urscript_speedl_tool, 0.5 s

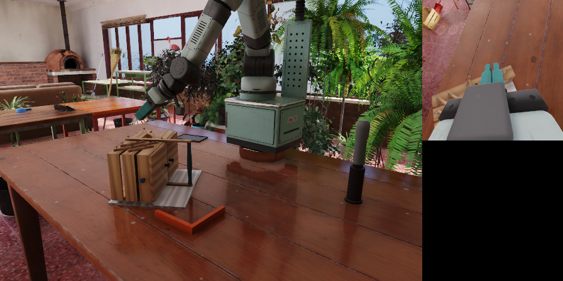R -240 189 1008, -72 66 21, 34 6 94, 6. Camera 1165, 0 27 96, 100 1 0

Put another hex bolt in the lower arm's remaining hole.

speedl(in_tool([-0.078, -0.176, -0.117, 0.03, 0.60, -0.07]), a=5)
rq_move(255)
